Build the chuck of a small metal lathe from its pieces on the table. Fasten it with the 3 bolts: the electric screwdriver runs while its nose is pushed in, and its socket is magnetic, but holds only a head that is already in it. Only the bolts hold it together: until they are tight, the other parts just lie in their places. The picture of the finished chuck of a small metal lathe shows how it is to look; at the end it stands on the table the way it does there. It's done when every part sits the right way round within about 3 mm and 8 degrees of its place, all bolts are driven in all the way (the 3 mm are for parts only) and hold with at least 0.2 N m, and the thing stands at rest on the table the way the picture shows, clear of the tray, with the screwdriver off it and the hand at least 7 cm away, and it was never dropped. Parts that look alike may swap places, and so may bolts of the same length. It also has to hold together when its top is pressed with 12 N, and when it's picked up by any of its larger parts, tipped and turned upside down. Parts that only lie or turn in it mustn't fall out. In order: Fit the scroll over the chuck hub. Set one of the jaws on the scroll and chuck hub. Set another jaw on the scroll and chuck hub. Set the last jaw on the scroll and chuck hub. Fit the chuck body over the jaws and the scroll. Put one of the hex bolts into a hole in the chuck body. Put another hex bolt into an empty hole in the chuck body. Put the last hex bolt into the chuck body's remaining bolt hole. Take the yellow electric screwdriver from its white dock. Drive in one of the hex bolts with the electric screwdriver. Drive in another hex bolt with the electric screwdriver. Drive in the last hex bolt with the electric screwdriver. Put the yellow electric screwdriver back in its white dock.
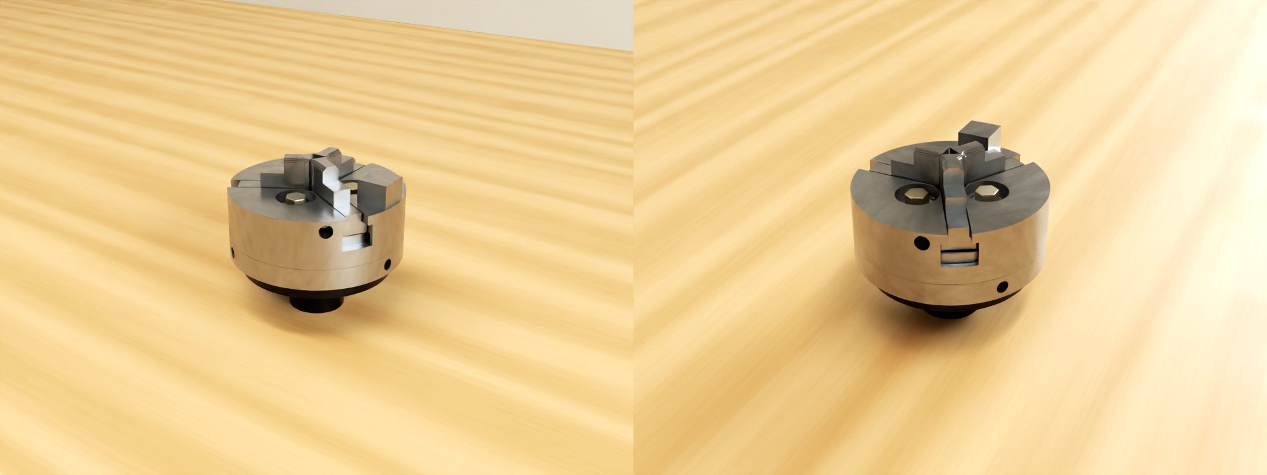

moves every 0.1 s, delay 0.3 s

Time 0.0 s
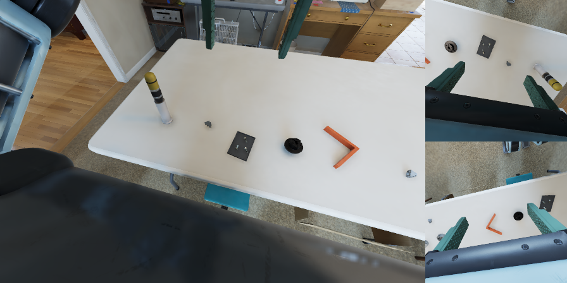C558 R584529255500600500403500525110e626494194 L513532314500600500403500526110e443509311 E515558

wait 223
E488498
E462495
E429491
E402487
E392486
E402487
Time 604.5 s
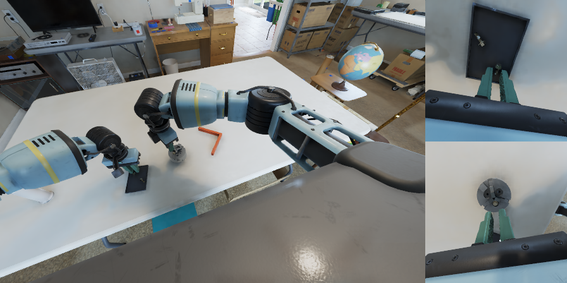C553 R457620330500600501569501428012e533560319 L415644316501600499402500482014e383560253 E480553

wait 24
L500500500500500500485
hold
hold
hold
hold
hold
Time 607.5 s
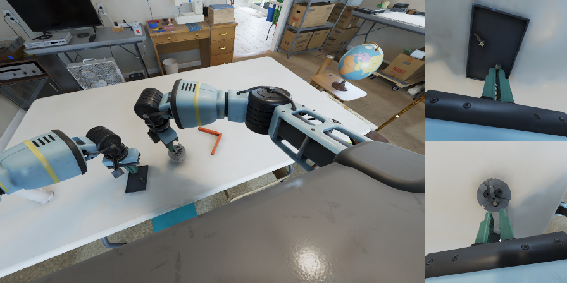C553 R457620330500600501569501428012e533560319 L415644316501600499402500482004e383560253 E480553

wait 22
L499497500
L499493500
L499485500
L500477499
R500498500500498501500 L500469500500499500500
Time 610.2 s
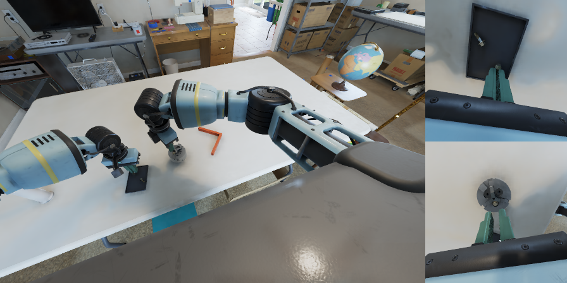C553 R457620330500600501569501428012e533560319 L415643316501600499402500482003e382559253 E480553

R499496499499494502504 L502464501500498500500
R499491499498486504500 L504465501501495498500
R498486499498478507500 L506471501501490496500
R497482499498472511500 L508478501501484493500
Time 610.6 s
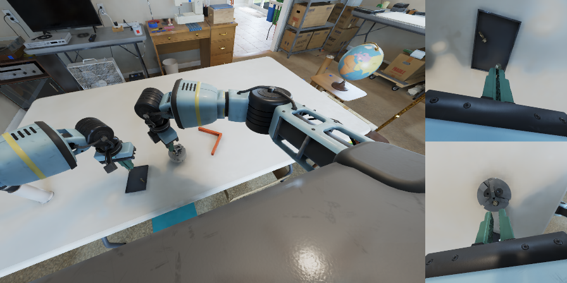C553 R457619330499600501572501431016e534560319 L415630316501600500402500480003e380553251 E480553

R496479498498468513500 L510484502502479490500e494495492
R496477498500467514500 L513489503502474488500
R496476497502467515504 L515492504501470486500
R497478496503467515500 L515495504499469484500
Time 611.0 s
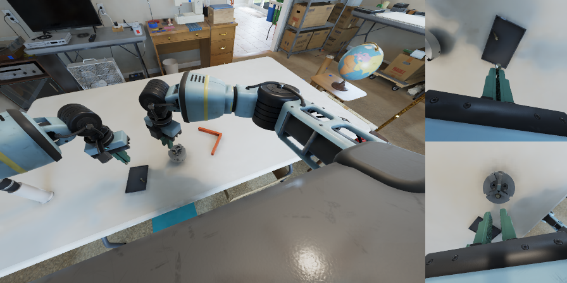C553 R455612329485599495593512464016e540559321 L418620317510599503410510459003e377550248 E480553

R497477497504467516500 L515494505497469483500
R496477497506467516500 L515494505496469483500
R497477498507468517500 L516494505495470482500
R496481497508472516500 L516493504493471481500e496505492
